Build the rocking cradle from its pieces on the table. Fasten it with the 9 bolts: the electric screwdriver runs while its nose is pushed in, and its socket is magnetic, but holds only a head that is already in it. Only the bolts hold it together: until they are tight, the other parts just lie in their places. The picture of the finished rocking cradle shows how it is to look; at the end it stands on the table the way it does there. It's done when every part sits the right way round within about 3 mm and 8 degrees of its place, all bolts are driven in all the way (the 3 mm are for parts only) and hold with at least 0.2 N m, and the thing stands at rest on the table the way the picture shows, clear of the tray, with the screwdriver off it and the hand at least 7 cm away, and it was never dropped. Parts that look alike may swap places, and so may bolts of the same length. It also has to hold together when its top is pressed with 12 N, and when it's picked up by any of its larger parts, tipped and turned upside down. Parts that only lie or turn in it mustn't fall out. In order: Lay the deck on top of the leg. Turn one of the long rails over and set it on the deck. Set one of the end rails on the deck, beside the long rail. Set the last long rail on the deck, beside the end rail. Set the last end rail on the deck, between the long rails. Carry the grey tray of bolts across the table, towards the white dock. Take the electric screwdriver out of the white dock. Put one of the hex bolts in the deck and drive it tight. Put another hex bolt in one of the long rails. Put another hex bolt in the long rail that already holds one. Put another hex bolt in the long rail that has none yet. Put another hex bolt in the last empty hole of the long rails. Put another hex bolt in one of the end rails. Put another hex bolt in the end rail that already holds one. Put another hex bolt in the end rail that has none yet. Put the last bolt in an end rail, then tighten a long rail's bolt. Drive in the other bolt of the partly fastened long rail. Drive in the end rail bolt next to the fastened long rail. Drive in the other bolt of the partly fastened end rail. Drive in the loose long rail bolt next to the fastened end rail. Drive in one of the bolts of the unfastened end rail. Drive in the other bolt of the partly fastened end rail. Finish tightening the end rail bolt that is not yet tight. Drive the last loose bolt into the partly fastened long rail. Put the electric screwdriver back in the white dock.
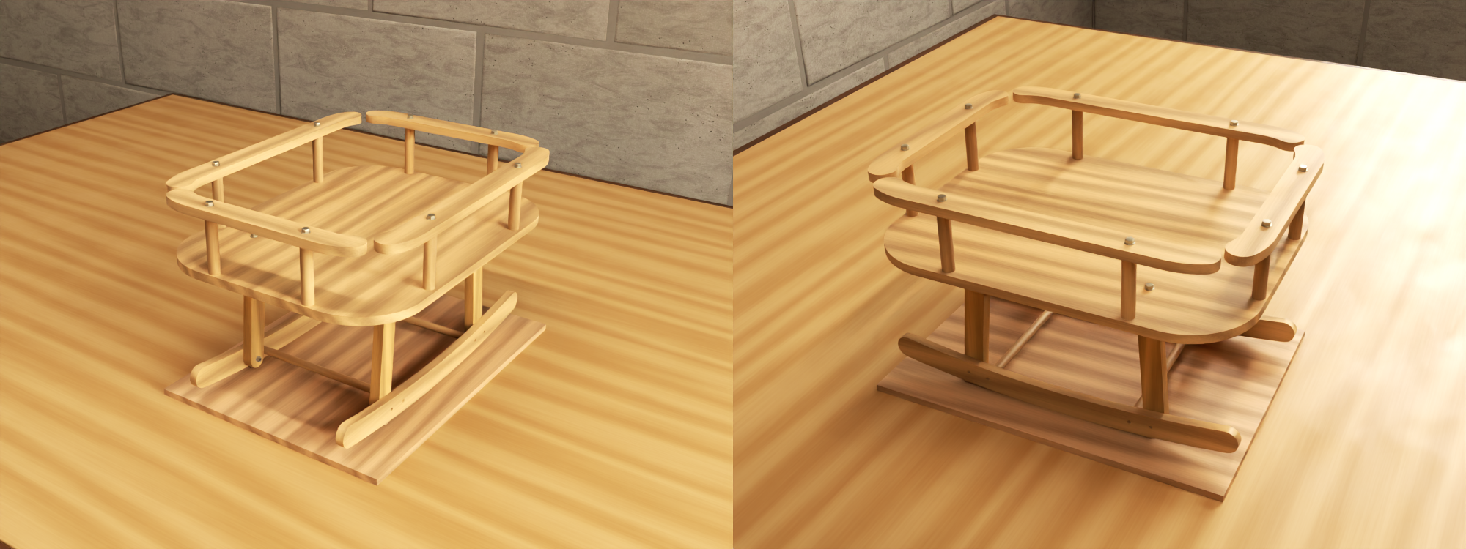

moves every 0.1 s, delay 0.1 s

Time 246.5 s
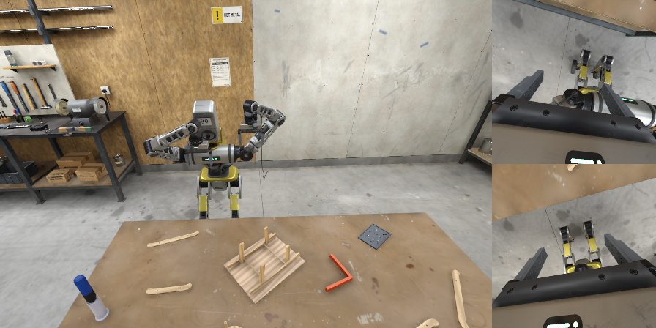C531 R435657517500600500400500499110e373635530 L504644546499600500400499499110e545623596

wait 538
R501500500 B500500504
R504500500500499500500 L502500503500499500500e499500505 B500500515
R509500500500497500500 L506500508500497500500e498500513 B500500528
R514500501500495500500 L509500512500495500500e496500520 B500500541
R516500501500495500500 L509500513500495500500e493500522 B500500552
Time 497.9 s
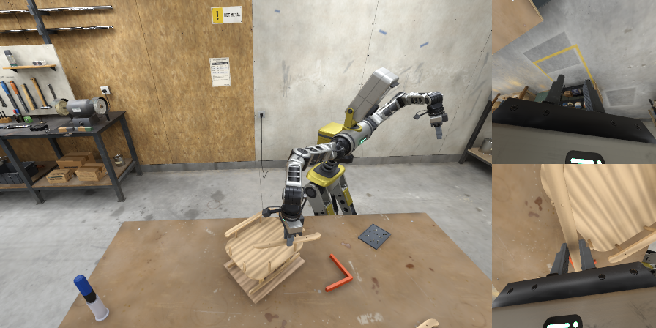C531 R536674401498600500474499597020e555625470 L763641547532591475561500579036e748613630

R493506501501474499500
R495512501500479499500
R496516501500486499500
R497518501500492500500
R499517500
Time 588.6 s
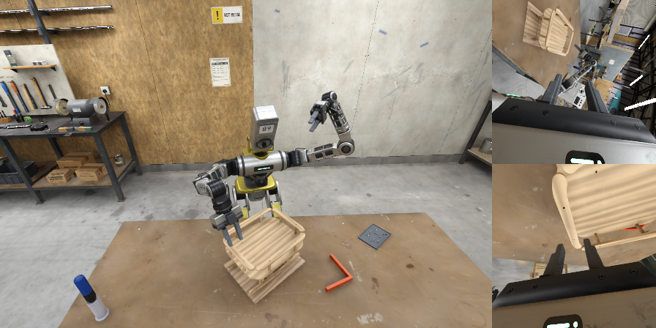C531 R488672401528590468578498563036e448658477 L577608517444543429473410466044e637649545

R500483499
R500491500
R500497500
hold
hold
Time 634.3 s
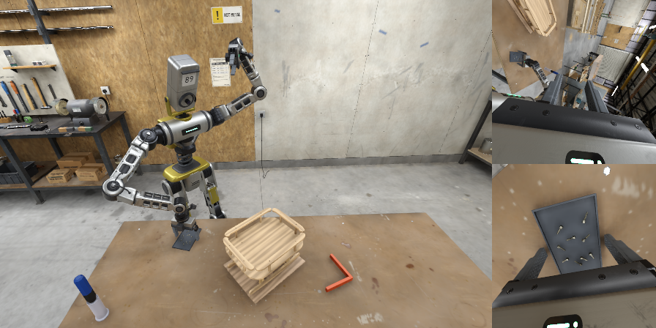C531 R418733463500600500597500475110e353646453 L483545556492543410496410457044e518587612

R495479495501495502500
R492477491502490505500
R487479487503484508493
R482482482504479510500
R479484477505475511491e501486496
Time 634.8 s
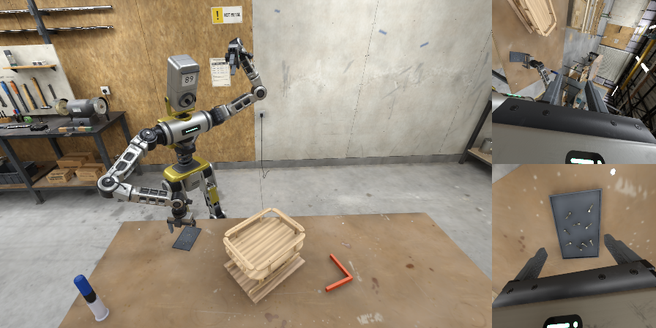C531 R414722460493600502599507491102e351641452 L483545556492543410496410457044e518587612

R480486474506474512500
R481486474506474513492
R481487475505473513500
R482487474505473513491
R483487473505473513500
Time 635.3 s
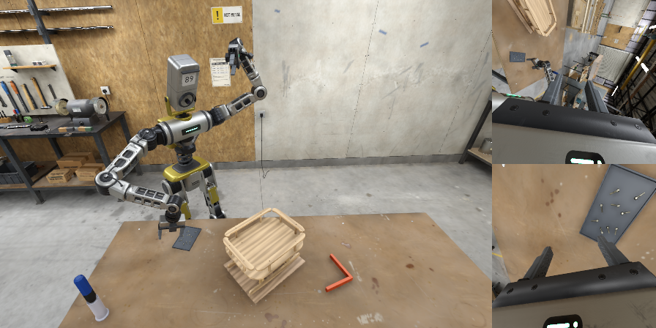C531 R403714446469595503587527540085e353635450 L484545556492543410496410457044e518587612

R484487473505473512491
R485486473505473512500
R486487473505473513492
R487489472505473513500
R486489471505473513493
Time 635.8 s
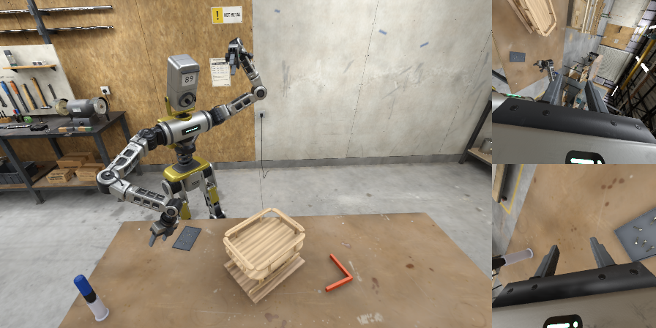C531 R394707432448585491548537580059e356633449 L483545556492543410496410457044e518587612

R485487471506473513500
R484485470506473512500
R483485469505473512500
R483486469505473512500
R483485467505473513500
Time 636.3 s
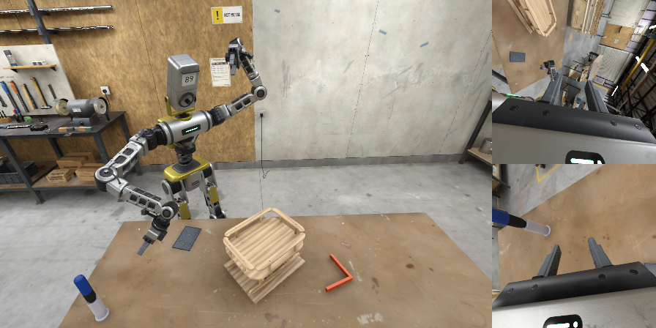C531 R384700415439574470493532594052e354629448 L483545556492543410496410457044e518587612

R482484466505473513500e485488503
R481483467505473512500
R481482467505474512500
R480483466505475512500
R480486466505477511500
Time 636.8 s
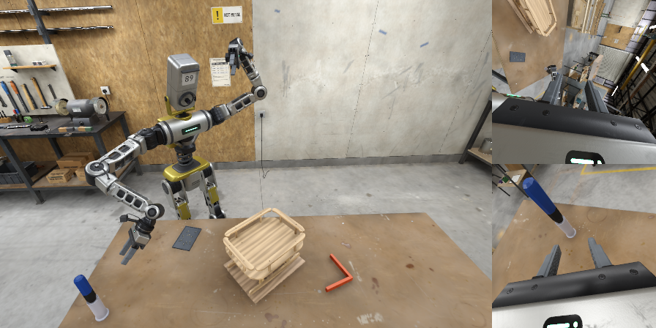C531 R374691397444564447441515580052e345623451 L483545556492543410496410457044e518587613

R481492470504482509500
R484499474502487506500
R488507479501493503500
R490511485500497501500
R494509490
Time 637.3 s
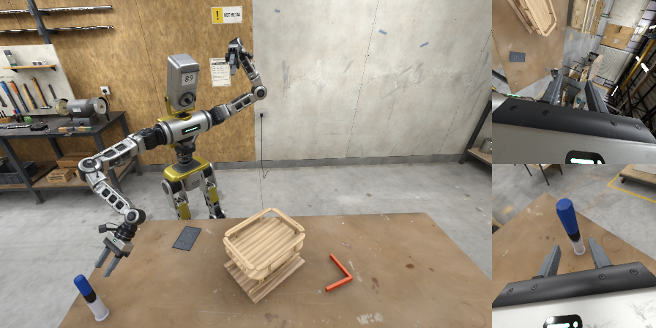C531 R364688381453560436419500559052e338622454 L483545556492543410496410457044e518587613

R497506495
hold
hold
R500500500
hold
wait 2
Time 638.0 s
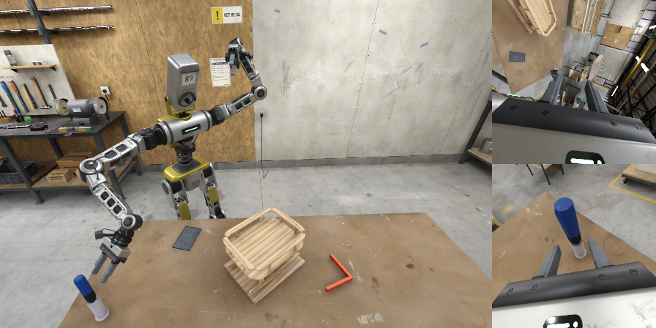C531 R362691379454560435419500558052e338623454 L483545556492543410496410457044e518587613

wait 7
R499501498
R496504495
R493509490
R491514485
R489516483
R488515482
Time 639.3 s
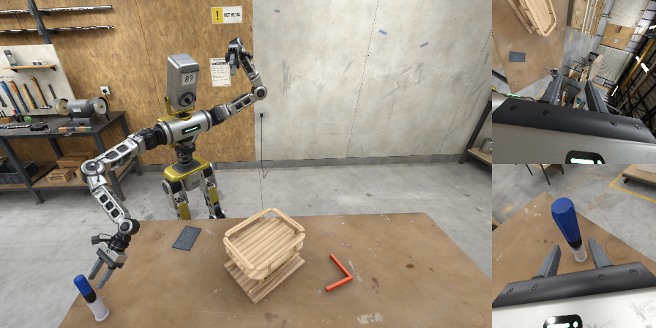C531 R359695374454560435419500558052e340624453 L483545556492543410496410457044e518587613

R489513484
R492512488
R495509492
R497506495
R498502497
